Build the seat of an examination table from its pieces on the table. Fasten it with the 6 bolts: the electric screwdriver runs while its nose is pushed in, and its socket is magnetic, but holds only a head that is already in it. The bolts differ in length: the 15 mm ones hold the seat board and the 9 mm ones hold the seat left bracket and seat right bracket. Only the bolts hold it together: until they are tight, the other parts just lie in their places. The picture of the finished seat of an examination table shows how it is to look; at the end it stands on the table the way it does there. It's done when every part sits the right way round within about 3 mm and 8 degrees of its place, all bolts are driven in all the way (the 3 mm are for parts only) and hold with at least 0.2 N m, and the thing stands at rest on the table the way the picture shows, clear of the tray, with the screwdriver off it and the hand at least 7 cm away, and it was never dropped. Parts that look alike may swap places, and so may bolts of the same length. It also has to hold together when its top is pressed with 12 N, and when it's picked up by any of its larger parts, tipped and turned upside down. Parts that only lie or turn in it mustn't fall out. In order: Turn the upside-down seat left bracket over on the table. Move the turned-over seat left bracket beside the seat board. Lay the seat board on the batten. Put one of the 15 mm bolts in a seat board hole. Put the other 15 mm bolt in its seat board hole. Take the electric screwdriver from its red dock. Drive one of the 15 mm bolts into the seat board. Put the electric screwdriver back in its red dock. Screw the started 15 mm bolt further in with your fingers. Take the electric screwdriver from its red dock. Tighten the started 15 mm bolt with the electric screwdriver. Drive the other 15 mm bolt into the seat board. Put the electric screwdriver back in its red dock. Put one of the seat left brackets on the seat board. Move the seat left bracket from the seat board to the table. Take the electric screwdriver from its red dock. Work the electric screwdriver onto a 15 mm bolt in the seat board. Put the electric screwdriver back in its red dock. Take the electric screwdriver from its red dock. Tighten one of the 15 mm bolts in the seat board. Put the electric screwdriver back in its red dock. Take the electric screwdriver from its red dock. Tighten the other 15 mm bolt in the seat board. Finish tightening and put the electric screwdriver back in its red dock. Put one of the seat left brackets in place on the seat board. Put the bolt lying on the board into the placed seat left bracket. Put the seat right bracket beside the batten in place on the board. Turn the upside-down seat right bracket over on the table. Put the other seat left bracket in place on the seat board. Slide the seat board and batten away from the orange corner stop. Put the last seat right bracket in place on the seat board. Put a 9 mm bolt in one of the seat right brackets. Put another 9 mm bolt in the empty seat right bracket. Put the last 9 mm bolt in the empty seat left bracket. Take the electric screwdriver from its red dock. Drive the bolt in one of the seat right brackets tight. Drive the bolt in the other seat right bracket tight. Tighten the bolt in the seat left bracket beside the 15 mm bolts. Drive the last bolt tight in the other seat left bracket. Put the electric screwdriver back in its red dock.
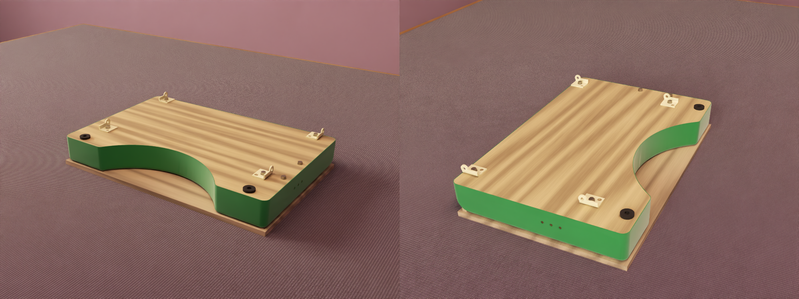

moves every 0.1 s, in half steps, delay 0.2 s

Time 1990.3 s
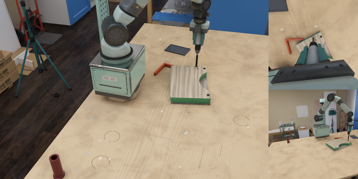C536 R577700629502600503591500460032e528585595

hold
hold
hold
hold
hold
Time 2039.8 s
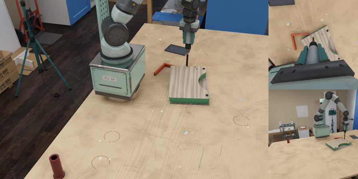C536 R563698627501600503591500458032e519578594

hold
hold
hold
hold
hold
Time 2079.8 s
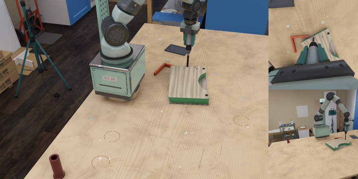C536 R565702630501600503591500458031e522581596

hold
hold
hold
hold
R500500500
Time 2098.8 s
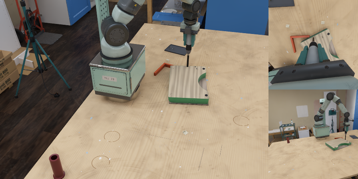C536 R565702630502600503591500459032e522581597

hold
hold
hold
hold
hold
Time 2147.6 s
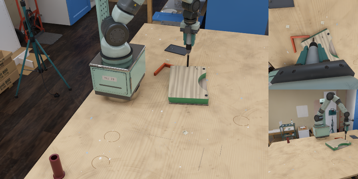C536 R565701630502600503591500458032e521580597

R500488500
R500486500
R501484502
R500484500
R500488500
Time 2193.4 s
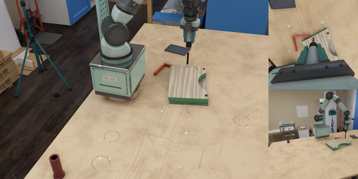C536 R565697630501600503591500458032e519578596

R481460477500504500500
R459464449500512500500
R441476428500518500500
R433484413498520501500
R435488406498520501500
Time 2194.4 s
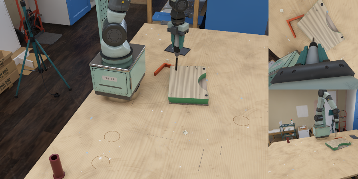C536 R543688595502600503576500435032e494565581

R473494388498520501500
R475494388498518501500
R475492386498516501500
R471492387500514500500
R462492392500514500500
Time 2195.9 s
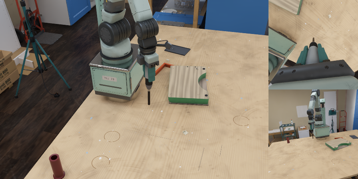C536 R501684519503600501542500409032e477562566

R391494462500518500500
R391494468501518502500
R387494463501520502500
R392494453499522503500
R398492440501522502500e492510452
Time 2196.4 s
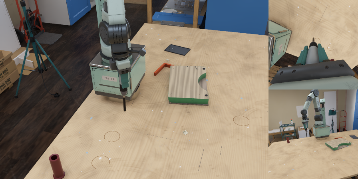C536 R473682509503600501527500404032e473562563

R403490430501522502500
R410490424500522500500
R414492418498522501500
R419492414499522503500
R425492412501520502500
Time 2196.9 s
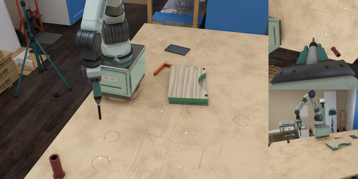C536 R449680492503600500507500400032e471567547

R428494415500520500500
R425494414500520500500
R426492411498520501500
R428492409498520501500
R426492411498520501500
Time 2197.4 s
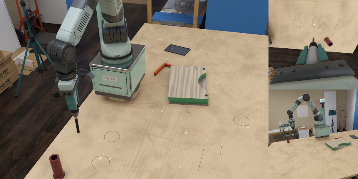C536 R429679469502600501489501401032e467577527

R427498413500518500500
R436510425500516500500
R452522443500512500500
R474530469498508501500
R489528487
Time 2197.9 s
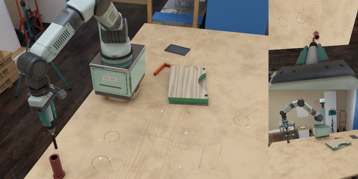C536 R412680450502600501475501403032e457593510

hold
R500502500
hold
hold
hold
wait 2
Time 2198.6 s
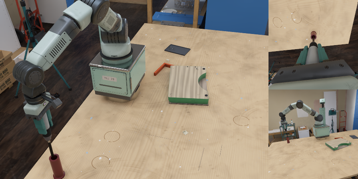C536 R411684448502600500473500404032e456595508

hold
R500506500
R500522500
R501540502
R500550500
R502554499
R502554499
R502554499
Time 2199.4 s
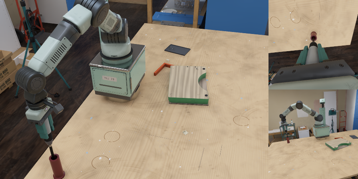C536 R411693448502600500473500404032e455599505

R502552499
R502548499
R503536501
R503522501
R500508500
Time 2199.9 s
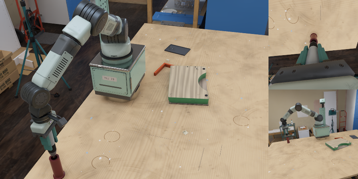C536 R412707448502600500473500404032e454606502

hold
hold
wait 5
R500502500
R500504500
R500506500
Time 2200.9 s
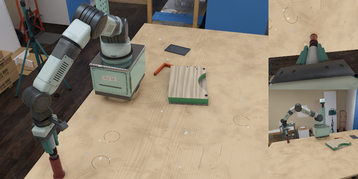C536 R412709448502600500473500404032e454606501

R500506500
R500508500
R500498500
hold
hold
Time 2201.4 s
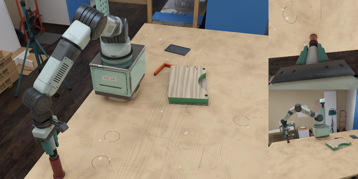C536 R412711448502600499473500404032e454607501

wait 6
R500498500500500500520
R503500501
hold
hold
hold
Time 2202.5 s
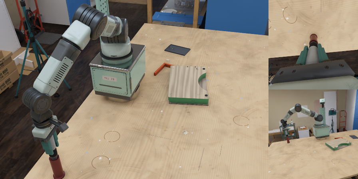C536 R412710448502600500473500404044e454607501

R500488500
R499472498500500500505
R499446498
R501424497
R500414500
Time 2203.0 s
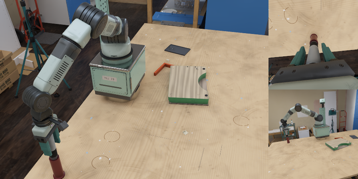C536 R412707448502600500473500404057e455604502

R500418500501500502503
R500436500
R498454501
R497474503
hold
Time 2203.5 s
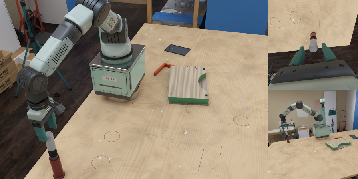C536 R412687448501600500473500404060e457596508

R500498500
hold
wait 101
R504500499500498500503
R520502497500492500500
R543504495500482500494
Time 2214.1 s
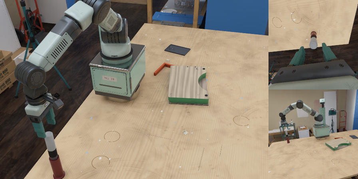C536 R412685448501600500473500404060e457596508

R572506494500468500500
R595506492500458500490
R606508493500454500500
R608510494500454500497
R609514498500452500500
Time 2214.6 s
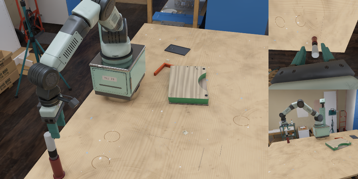C536 R428686446501600500497500400053e466592510

R610514499500450500497
R610514506500452500500
R610516512500452500497
R608520519499452498500
R605526522499450498497
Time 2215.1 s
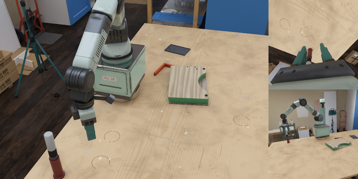C536 R456690447501600500539500408044e477589514

R601528528500450500500
R603528534500450500497
R597528536500452500500
R596530538500450500497
R596532543500448500500
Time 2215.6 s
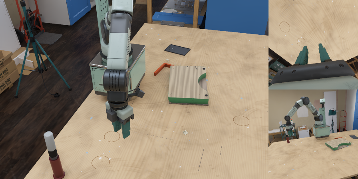C536 R483697453501600501575500434038e486587517

R592532544498450501497
R589534547500450500500
R589536554500448500500
R582538558499448498500
R583538562499448498500
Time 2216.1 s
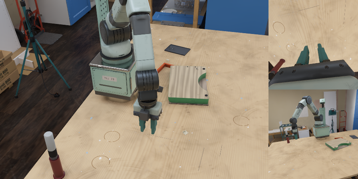C536 R507705465500600501596500474032e496588520

R578538566500450500500
R580540570500448500500
R574544572500448500500
R573550574500448500500
R565552577500450500500
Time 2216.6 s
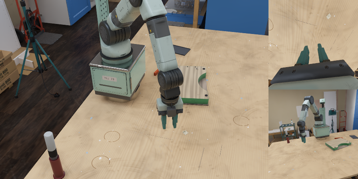C536 R528715481500600500598500520032e506591523

R558552575500450500500
R547548566500456500500
R539546556500464500500
R523540536500478500500
R510532516499490498500
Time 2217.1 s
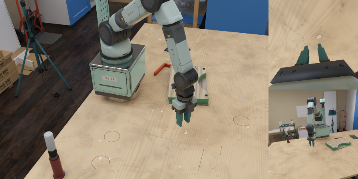C536 R543728500500600500581500559032e518598526

R501518504
R500506500500500500500
hold
hold
hold
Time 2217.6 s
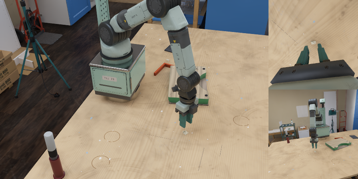C536 R545734503500600500576500565032e521601525

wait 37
R500502500
R502512499
R502524499500504500500
R504538501
R504546501500506500500
R503542501
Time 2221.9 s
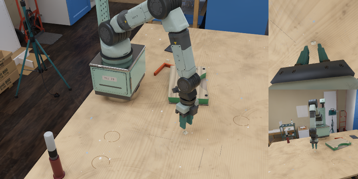C536 R545737503500600500577500564032e523604524

R500530500
R499518498
R499514498
R500512500
R500508500
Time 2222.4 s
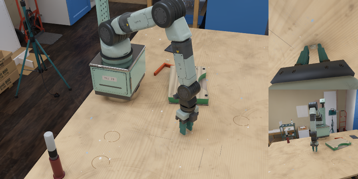C536 R546745503500600500578500562032e525610522

R500506500
hold
R500504500
R500502500500500500468
R500502500
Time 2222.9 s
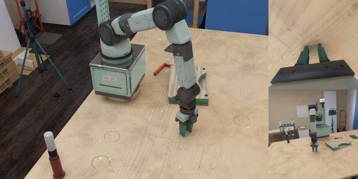C536 R546747503500600500578500562032e526612521

hold
hold
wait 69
R500494500
R501476504500502500500
R501460521500504500500
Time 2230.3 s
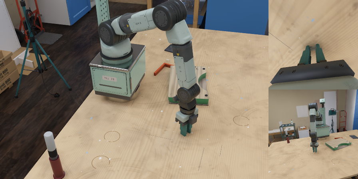C536 R546747503500600500578500562020e526612521

R498456554500510500500
R496462586500516500500
R496474603500520500500
R497482611500520500500
R496482614500520500500
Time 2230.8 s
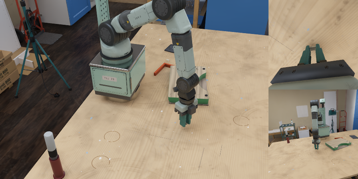C536 R545738515500600500583500555020e528601533

R497480613500520500500
R499480613503522501500
R498482615503522501500
R496482614500520500500
R497480613500520500500
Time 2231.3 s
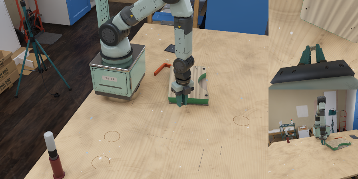C536 R545734545500600500592500538020e533594553

R497480611500520500500
R498482609500520500500
R497484607500520500500
R497482611502520499500
R496480609502520499500
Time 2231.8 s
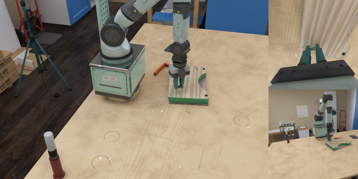C536 R544729573500600499598500521020e534589578

R496480609502520499500
R496482609500522500500
R495484612501522502500
R495484612500520500500e442496607
R496484609500518500500
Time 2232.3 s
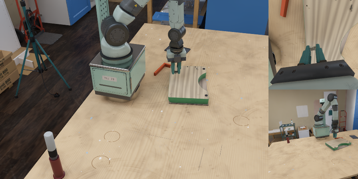C536 R543724601500600500600500502020e525585606

R495486599500518500500
R496494578502514499500
R498510549502508499500
R500518523500504500500
R499514509
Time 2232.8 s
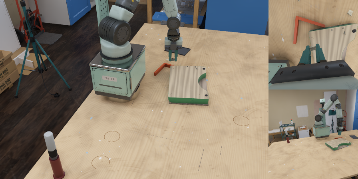C536 R542721625501600500599499488020e513587625

R501504502
hold
hold
hold
hold
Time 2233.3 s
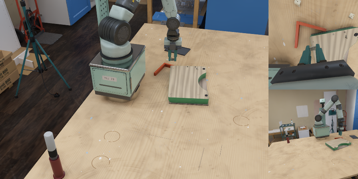C536 R542724627500600500599500486020e514588626

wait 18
R499514498
R499534498
R499546498
R500544500
R500538500
R500532500
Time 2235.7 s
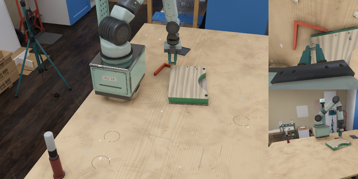C536 R542732627500600500599500486020e522594625

R500520500
hold
hold
hold
hold
